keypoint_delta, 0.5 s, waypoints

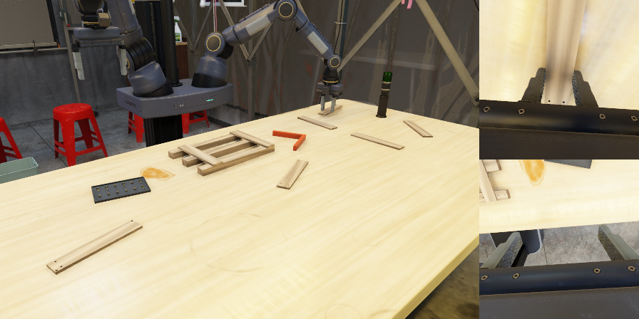R -388 175 1028, -1 100 0, -77 -1 -63, 110. L 416 454 1651, -1 100 0, 80 1 -60, 38. Base. Camera 477, 0 40 92, 100 0 0

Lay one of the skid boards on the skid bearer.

R500500500500500500500500500 L472451473490500498509500502
